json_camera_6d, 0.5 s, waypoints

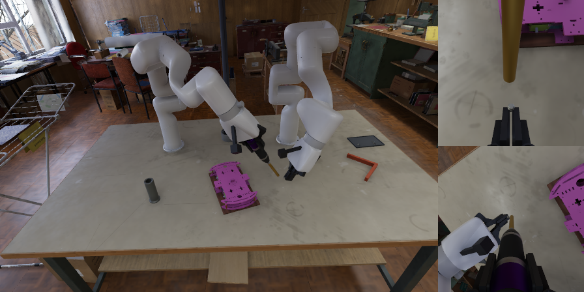R 122 -7 774, 57 63 52, -78 21 59, 31. L 279 111 885, -38 80 46, -20 -56 80, 2. Camera 724, -8 -83 -55
{"right": {"position": [0.122, -0.007, 0.774], "rotation": [-0.265, 0.743, -0.615, -0.776, 0.214, 0.593], "gripper": 0.031}, "left": {"position": [0.279, 0.111, 0.885], "rotation": [-0.903, -0.210, -0.375, -0.204, -0.558, 0.805], "gripper": 0.002}}

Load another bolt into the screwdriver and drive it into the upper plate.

{"right": {"position": [0.122, -0.007, 0.774], "rotation": [-0.264, 0.743, -0.615, -0.775, 0.216, 0.594], "gripper": 0.000}, "left": {"position": [0.262, 0.113, 0.880], "rotation": [-0.901, -0.216, -0.376, -0.204, -0.555, 0.807], "gripper": 0.000}}
